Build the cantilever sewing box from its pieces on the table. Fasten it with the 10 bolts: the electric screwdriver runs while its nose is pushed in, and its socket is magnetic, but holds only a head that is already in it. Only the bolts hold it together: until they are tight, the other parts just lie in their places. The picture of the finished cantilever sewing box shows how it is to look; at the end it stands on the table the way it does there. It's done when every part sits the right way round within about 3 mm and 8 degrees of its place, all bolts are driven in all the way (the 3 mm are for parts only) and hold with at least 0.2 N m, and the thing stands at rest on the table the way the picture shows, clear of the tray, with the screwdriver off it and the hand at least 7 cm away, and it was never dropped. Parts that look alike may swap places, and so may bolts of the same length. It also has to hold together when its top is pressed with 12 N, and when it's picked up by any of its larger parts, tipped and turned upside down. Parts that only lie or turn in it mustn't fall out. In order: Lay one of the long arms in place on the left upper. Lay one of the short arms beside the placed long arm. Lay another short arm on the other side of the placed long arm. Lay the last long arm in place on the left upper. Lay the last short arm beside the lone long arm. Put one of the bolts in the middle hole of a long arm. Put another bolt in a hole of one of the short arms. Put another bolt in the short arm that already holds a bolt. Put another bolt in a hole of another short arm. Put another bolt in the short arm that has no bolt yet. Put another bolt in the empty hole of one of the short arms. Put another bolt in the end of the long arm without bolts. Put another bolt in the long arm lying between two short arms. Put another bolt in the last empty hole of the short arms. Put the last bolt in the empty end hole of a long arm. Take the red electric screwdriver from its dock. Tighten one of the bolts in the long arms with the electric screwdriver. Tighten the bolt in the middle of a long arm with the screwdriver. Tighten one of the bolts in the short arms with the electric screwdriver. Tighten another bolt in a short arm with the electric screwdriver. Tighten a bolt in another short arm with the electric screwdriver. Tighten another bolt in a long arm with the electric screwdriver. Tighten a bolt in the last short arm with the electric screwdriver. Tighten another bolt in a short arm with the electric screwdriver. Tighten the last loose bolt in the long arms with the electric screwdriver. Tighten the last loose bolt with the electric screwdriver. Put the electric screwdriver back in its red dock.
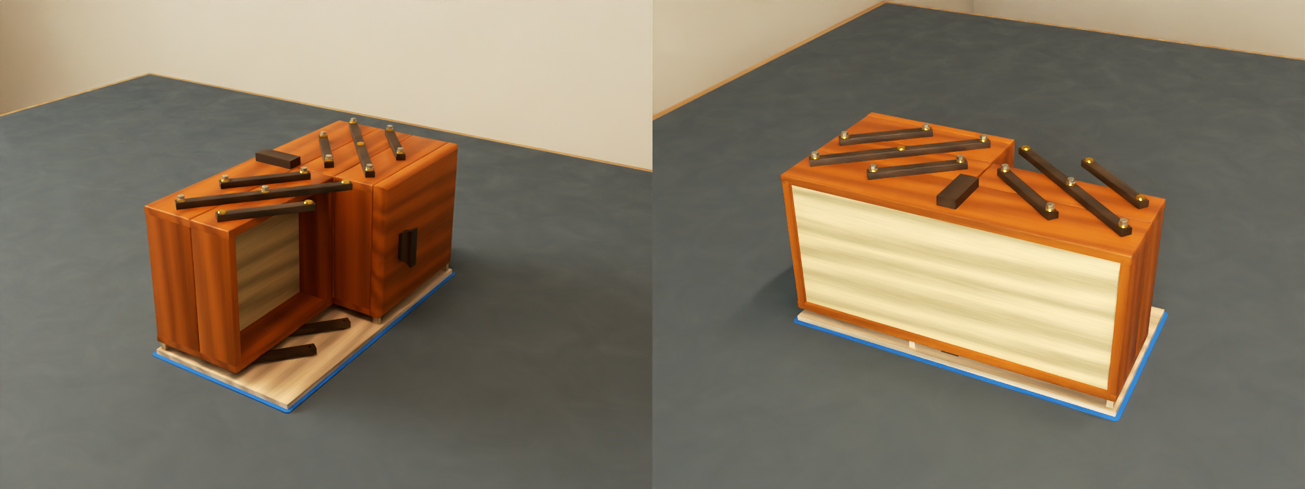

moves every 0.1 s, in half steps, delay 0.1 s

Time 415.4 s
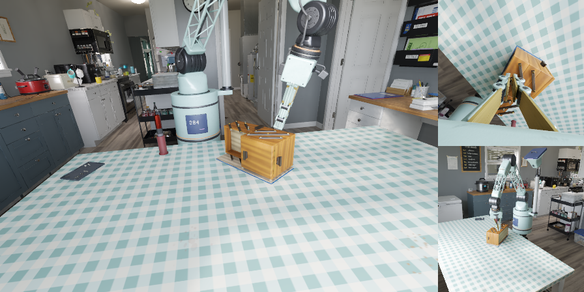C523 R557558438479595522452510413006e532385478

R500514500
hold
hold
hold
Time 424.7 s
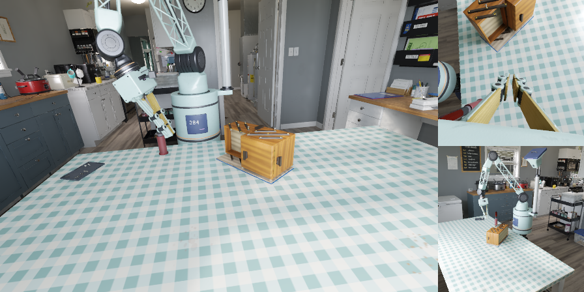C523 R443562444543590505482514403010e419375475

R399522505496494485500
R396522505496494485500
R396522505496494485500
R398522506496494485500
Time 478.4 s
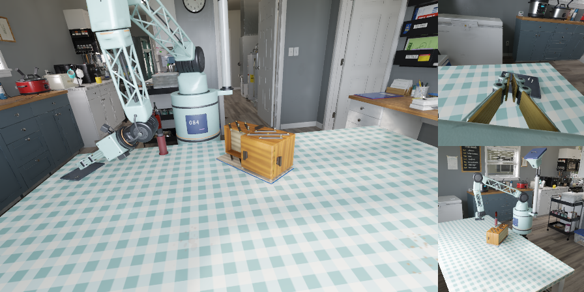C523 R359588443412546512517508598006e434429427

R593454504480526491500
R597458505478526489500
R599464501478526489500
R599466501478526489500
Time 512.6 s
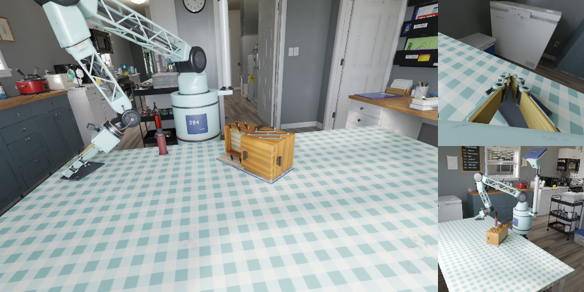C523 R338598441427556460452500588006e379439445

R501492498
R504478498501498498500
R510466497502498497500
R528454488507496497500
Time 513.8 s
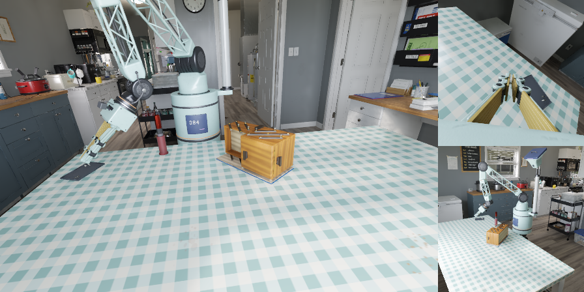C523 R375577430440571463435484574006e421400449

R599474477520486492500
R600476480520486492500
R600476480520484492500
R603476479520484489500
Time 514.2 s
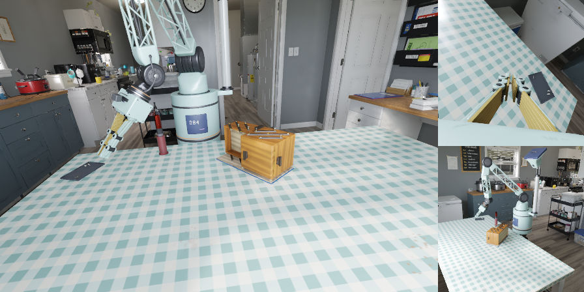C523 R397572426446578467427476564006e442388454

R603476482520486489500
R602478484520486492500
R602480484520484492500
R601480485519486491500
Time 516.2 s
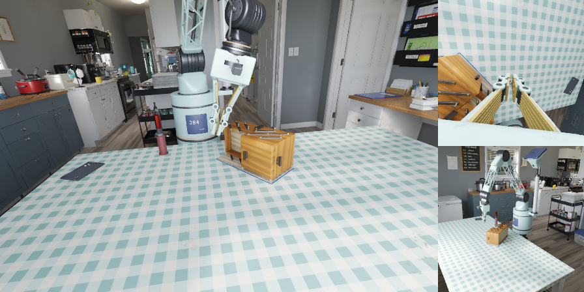C523 R504552418472596508404472498006e502374475

R605492503521486491500
R607492504521488491500
R607494507520488492500
R605496508519486491500
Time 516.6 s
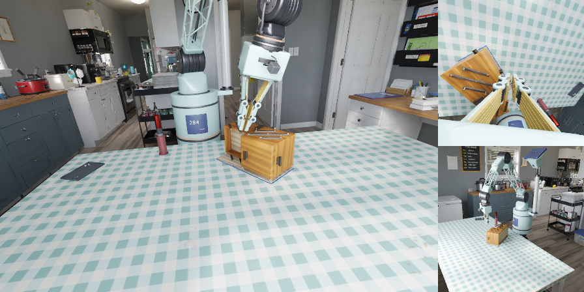C523 R527550419474595519404477484006e514380473

R605500510520486489500
R605502510521488491500
R606508513521488491500
R601512517520488492500
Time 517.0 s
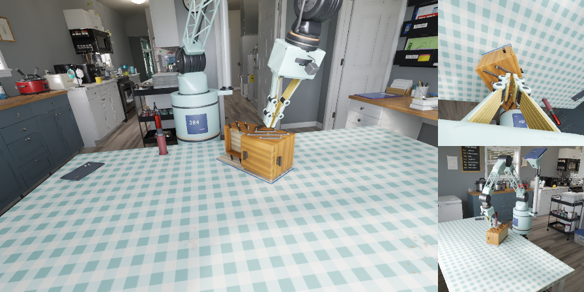C523 R553550422476592530406486469006e526389470

R585520518517490493500
R571528518512492494500
R541532512507496493500
R518534505
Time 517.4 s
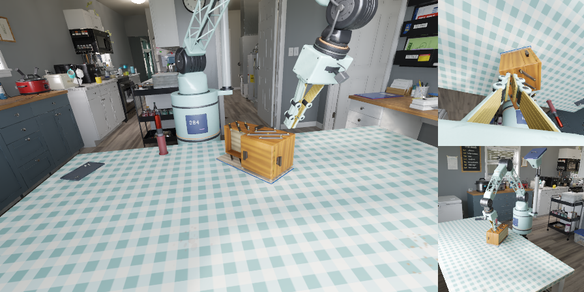C523 R566555426476590536408490463006e536398467

R503528500502502497500
R500518500
hold
hold
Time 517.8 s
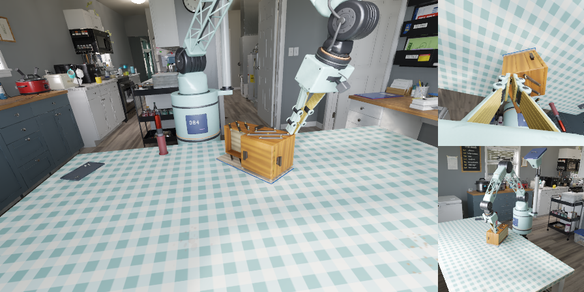C523 R566559426477590537407492464006e537401465

R500500500
hold
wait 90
R500498500
R497496500501500498500
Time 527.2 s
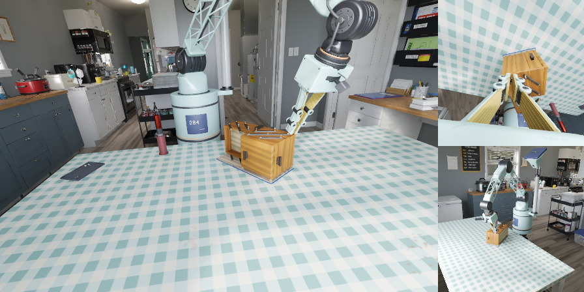C523 R566559426478590537407492464006e537400465

hold
R497502500501500496500
R500504500501500496500
R498502499502500497500
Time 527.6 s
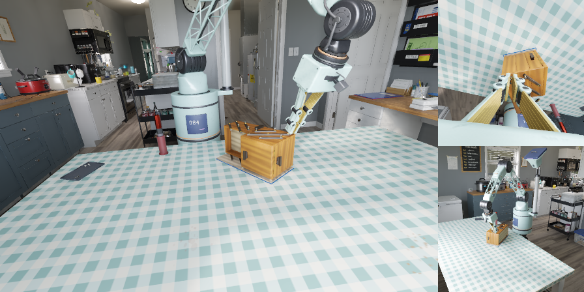C523 R566559425480591537407495464006e535399465

hold
hold
hold
hold
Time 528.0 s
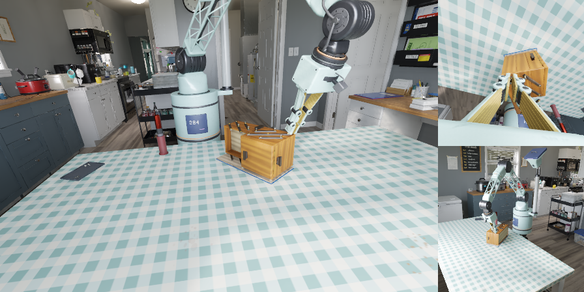C523 R566559425480590538407495464006e535400464

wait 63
R497500500498500499500
hold
hold
hold
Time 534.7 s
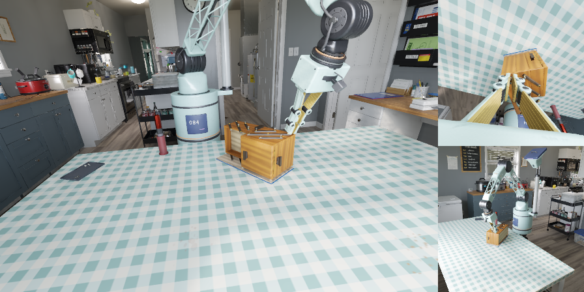C523 R565559425481591537407495464006e534399464

hold
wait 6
R500502500
R500508500
R500514500
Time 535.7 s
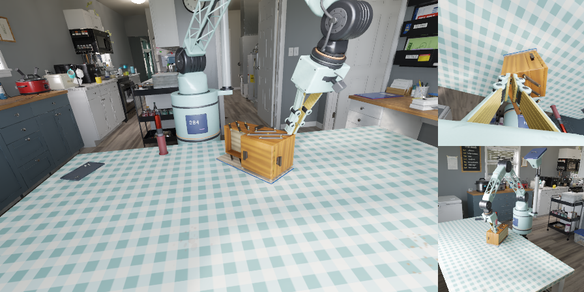C523 R565560426481591537407495464006e535400464

R500510500
hold
hold
R500500500
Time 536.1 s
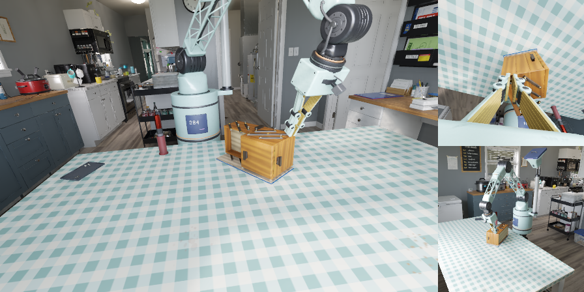C523 R565561426481591537407495464006e535400464

hold
hold
hold
hold
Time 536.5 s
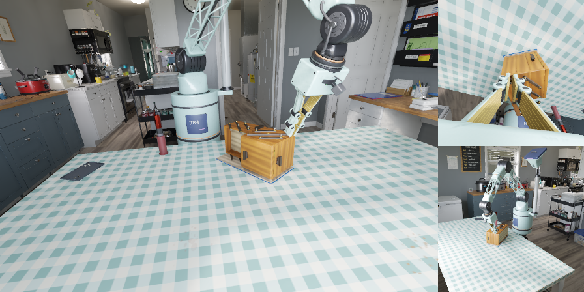C523 R565561426481591537407495464006e535400464

hold
R500502500
R500504500
hold
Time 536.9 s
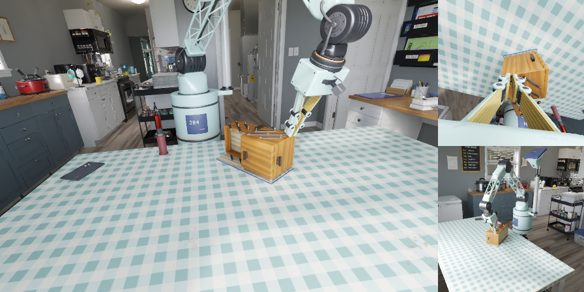C523 R565561426481591537407495464006e535400463

hold
R500500500500500500507
hold
hold
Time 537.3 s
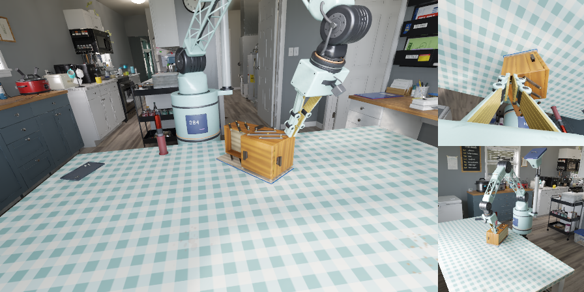C523 R565562426481591537407495464013e535401463

hold
hold
hold
hold
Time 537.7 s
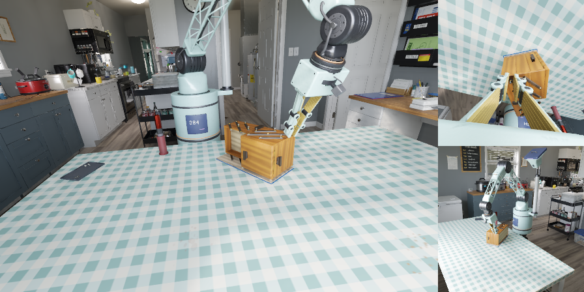C523 R565562426481591537407495464013e535401463

hold
hold
hold
hold
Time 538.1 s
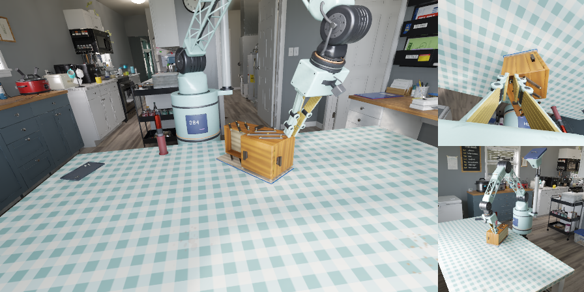C523 R565562426481591537407495464013e535401463

hold
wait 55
R500494500
R500486500
R500472500
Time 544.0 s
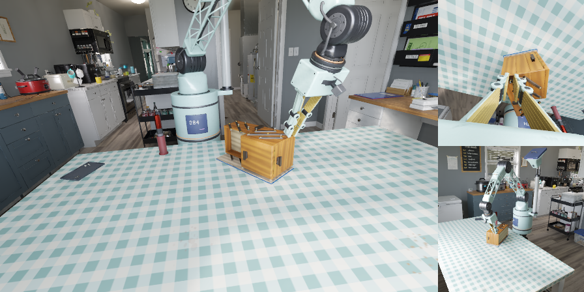C523 R565561426481591537407495464013e535400464

R500456500
R497454500
R499466502
R500480500
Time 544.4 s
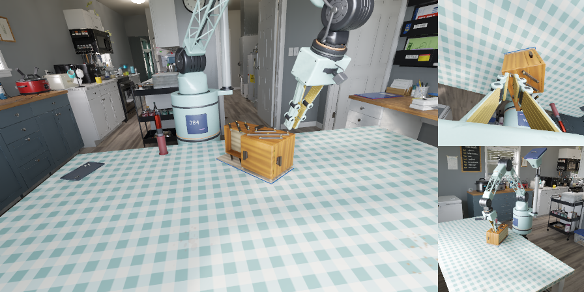C523 R565552426481591537407496464013e532394467

hold
hold
hold
hold
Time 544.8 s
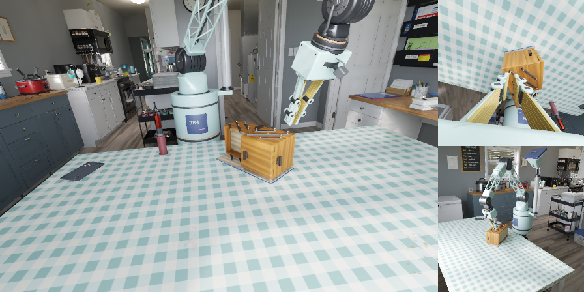C523 R565550426481591537407495464013e532394468

B500501500
B500506500
B500514500
B500524500
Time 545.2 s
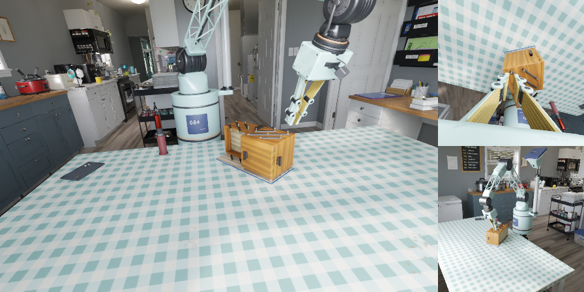C523 R568550426481591537407496464013e535394468

B500533500
B500541500
B500549500
B500554500
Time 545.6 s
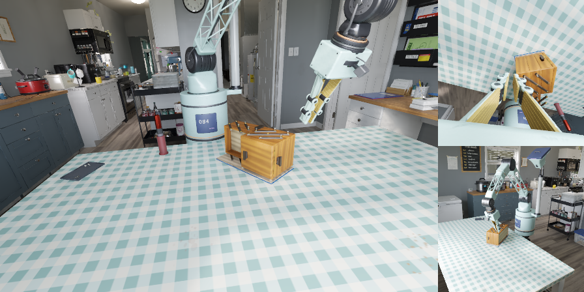C523 R588550428481591537407496464013e552394469

B500559500
B500561499
B500563499
B500563500
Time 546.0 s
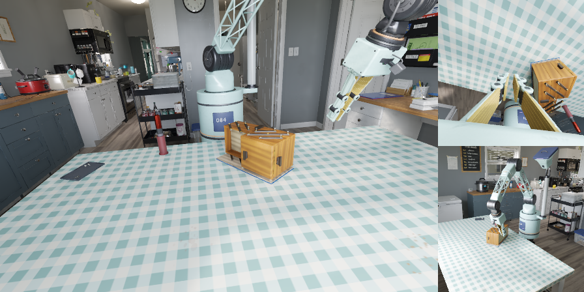C523 R611550430481591537407495464013e579394472

B500563500
B500560500
B500556500
B500550500
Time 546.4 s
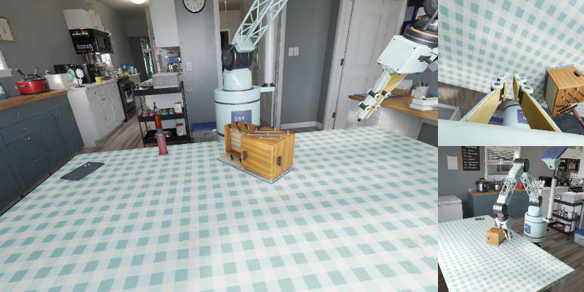C523 R638550433481591537407495464013e606394475

B500543500
B500535500
B500527500
B500518500
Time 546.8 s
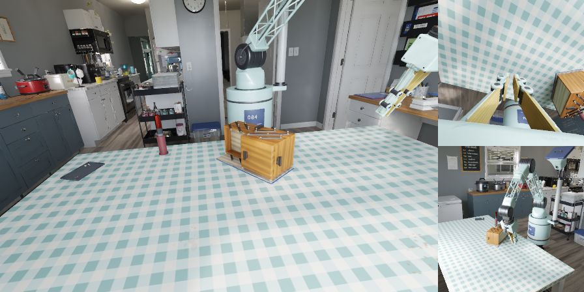C523 R654550434480591537407495464013e622394476

B500509500
hold
hold
hold
